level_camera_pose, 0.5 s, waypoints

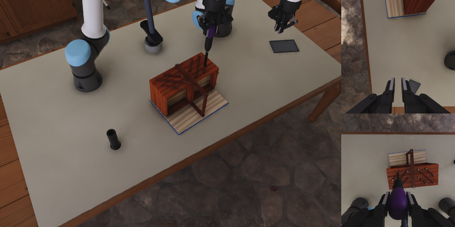R 158 712 866, 0 100 0, -87 0 -50, 34. L 480 796 981, 0 100 1, -49 0 87, 14. Camera 1119, 0 83 55, 100 0 0
R540678467500600500413500450034 L620699495500600501451500587014

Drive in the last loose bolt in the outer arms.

R539680463500600500413500450025
